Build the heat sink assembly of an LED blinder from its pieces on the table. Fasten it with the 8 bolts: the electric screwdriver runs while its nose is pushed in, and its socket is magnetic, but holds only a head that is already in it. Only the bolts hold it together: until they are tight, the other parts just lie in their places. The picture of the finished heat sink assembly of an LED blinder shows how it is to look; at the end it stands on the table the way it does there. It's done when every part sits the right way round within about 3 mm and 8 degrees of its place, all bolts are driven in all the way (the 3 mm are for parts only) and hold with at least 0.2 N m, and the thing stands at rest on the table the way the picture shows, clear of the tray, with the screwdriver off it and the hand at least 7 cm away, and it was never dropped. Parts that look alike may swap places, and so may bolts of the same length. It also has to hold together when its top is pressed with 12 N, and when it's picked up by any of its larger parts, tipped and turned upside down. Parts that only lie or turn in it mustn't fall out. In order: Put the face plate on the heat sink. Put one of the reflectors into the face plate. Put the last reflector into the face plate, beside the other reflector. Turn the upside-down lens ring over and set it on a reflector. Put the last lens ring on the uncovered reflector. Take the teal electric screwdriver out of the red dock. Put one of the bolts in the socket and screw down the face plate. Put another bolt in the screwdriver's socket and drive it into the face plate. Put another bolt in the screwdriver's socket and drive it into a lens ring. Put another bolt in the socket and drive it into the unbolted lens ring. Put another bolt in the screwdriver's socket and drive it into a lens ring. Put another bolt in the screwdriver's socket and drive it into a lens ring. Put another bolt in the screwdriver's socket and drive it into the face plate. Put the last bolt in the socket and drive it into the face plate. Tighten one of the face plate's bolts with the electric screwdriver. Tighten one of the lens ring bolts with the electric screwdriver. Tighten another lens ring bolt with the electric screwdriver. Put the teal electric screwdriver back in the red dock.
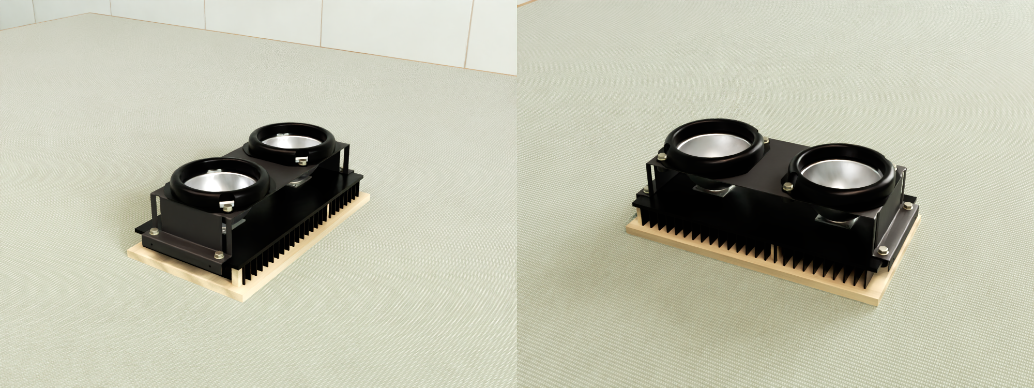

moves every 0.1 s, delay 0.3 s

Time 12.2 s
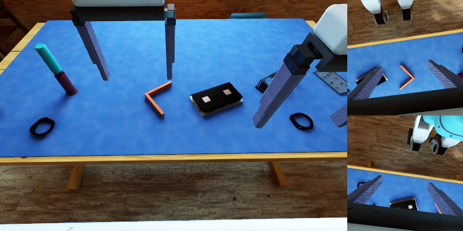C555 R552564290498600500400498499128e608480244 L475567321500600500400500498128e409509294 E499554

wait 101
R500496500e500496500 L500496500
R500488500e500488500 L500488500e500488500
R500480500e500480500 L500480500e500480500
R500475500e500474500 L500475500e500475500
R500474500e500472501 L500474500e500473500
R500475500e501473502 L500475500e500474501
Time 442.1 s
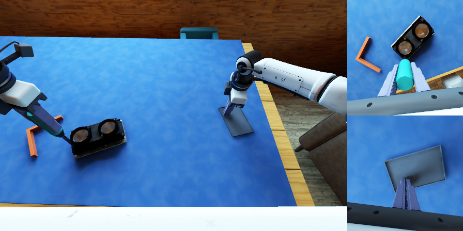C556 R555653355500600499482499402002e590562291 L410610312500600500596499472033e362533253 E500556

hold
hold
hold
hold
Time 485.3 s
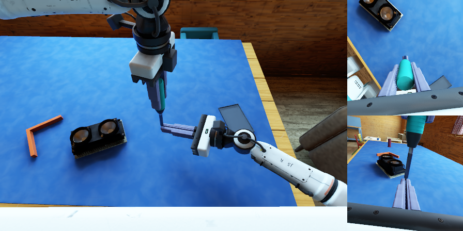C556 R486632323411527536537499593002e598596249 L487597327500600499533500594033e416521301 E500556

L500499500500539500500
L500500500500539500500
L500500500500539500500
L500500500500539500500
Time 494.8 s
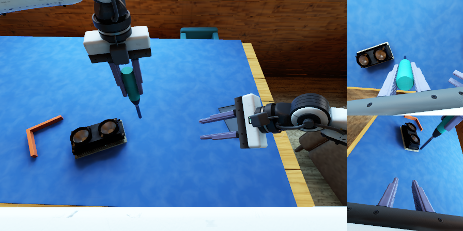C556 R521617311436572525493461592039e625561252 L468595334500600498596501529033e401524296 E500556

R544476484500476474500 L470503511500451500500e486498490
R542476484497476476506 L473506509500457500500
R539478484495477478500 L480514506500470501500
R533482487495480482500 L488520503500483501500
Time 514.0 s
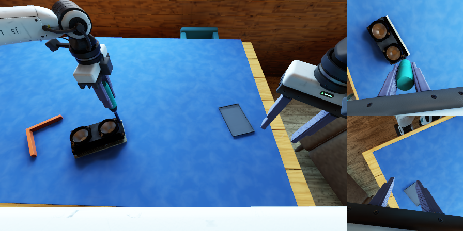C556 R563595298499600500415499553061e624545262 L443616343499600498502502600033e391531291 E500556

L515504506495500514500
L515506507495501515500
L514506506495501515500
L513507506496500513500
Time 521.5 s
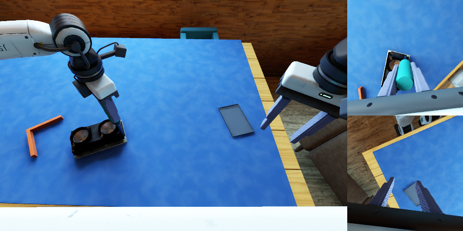C556 R563595297499600500415499553061e624545262 L450616325499600498570499428033e386533287 E500556

L499504500
L499505499
L499506499
L498506499
L498506499
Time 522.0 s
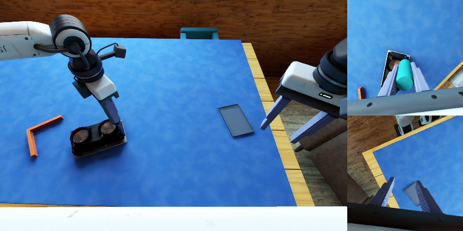C556 R563595298499600500415499553061e624545262 L450616325500600499570499428033e386533287 E500556

hold
Le501498501
hold
L499506499
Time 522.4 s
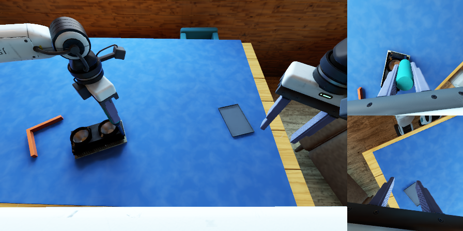C556 R563595298499600500415499553061e624545262 L450617325500600499570499428033e385533287 E500556

hold
hold
hold
hold
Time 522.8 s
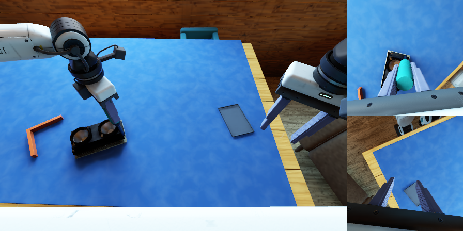C556 R563595298499600500415499553061e624545262 L450617325500600499570500428033e386532287 E500556

hold
hold
hold
hold
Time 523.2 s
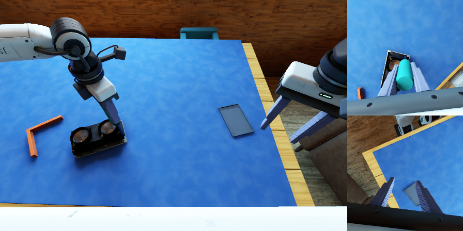C556 R563595298499600500415499553061e624545262 L450617325500600499570500428033e386532287 E500556

hold
hold
hold
hold
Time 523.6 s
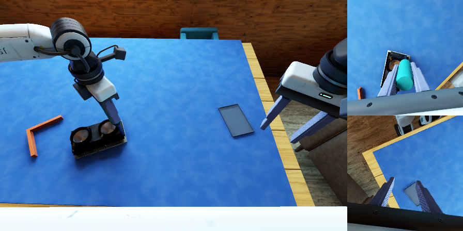C556 R563595298499600500415499553061e624545262 L450617325500600499570500428033e386532287 E500556

hold
hold
hold
hold
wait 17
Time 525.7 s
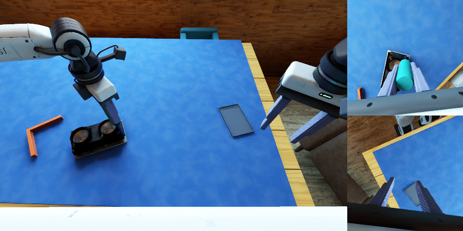C556 R563595298499600500415499553061e624545262 L450617325500600499570500428033e386532287 E500556

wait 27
L499503500
L499499501
L500498502499500502500
L502500503499500504500
L506500503498500507500
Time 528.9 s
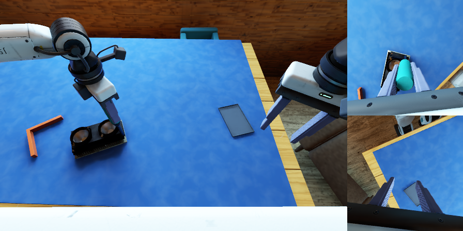C556 R563595298499600500415499553061e624545262 L450617325500600499570500428033e386532287 E500556

L510501504497500510500
L512502505496500513500
L513503506495500514500
L514503506495500515500
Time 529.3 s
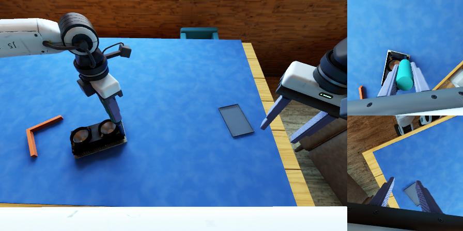C556 R563595297499600500415499553061e624545262 L452616326495600496570501428033e390532290 E500556

L514504505496500515500
L513505505496501515500
L512505505496501514500
L509504504497500511500
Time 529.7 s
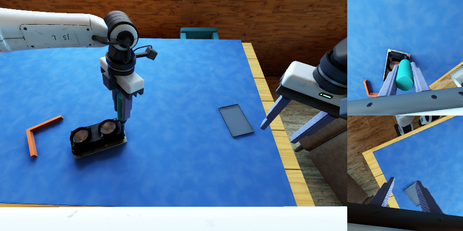C556 R563595297499600500415499553061e624545262 L458618328472595487568510428033e415532302 E500556

L506503503498500508500
L503501502499500505500
L501498501
L500496501
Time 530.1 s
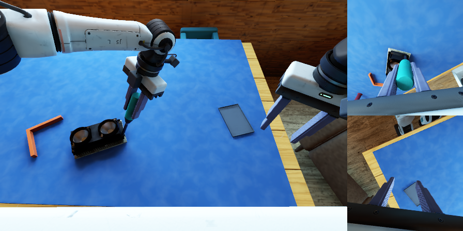C556 R563595297499600500415499553061e624545262 L463620330457588482566518427033e429535305 E500556

L500495501
L502494501
L503491501
L502488501500500499500
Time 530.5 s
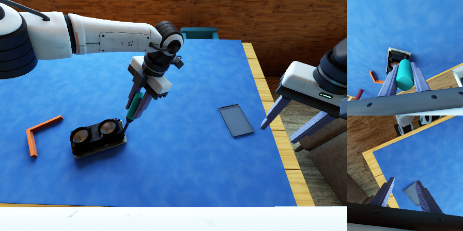C556 R563595297499600500415499553061e624545262 L464620331453586481565520427033e434536305 E500556

L500486500501500497500
L496481498502500493500
L494473496504500489500
L489465495505500486500
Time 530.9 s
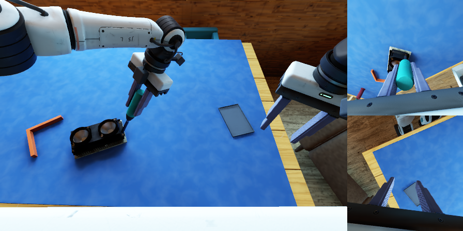C556 R563595297499600500415499553061e624545262 L465616331453587482565520427033e434534305 E500556

L485463494505499485500
L479468492506496485500
L472477489506494487500
L464487487505491489500
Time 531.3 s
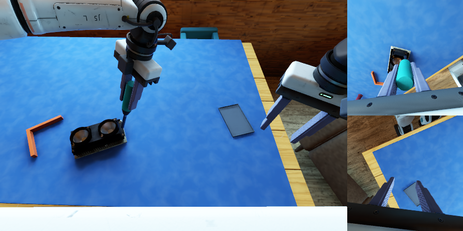C556 R563595297499600500415499553061e624545262 L461603329470595489568512427033e411524300 E500556

L459496484504489491500e447501462
L459500484503488493500
L462502485502489494500
L473505490501492496500
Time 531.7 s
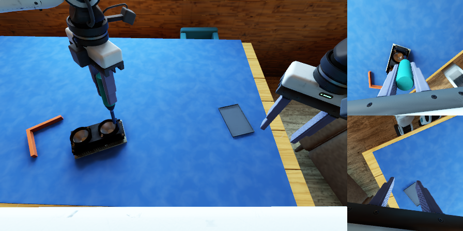C556 R563595297499600500415499553061e625545262 L450595326488599495575506435033e392522290 E500556

L488509496501496498500
L497508501
L500504501
hold
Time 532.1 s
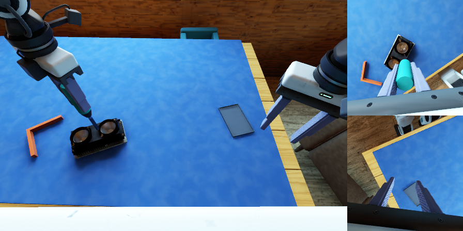C556 R563595297499600500415499553061e625545262 L435596320499600498585500447033e375525274 E500556

hold
hold
hold
hold
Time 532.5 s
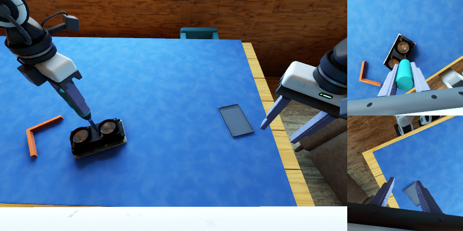C556 R563595297499600500415499553061e624545262 L434598320499600499586500448033e374526273 E500556

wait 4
L500502500
L501506500
L500511500
L500515499
L500514498
